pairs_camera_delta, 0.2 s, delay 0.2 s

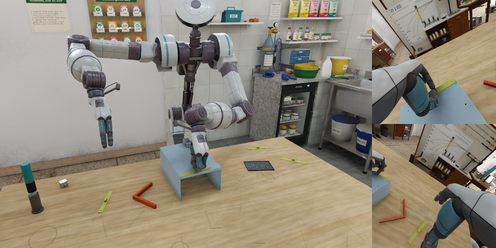R -340 52 1083, 1 93 37, 33 34 -88, 119, tips 21 -13 152, 30 130 154, 6 130 154. L 46 206 1130, -10 95 31, -37 -32 87, 0, tips 24 -46 133, 27 -69 135, 9 -56 78. Base. Camera 752, -1 -93 -37

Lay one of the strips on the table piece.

R: rotation rx=+0.0 ry=-0.1 rz=+0.0 index index_x=+0 index_y=+0 index_z=+0 middle middle_x=+0 middle_y=+0 middle_z=+0 | L: position x=+0 y=+0 z=+2 thumb thumb_x=+0 thumb_y=-8 thumb_z=-4 index index_x=+1 index_y=+6 index_z=-3 middle middle_x=+0 middle_y=+1 middle_z=+1
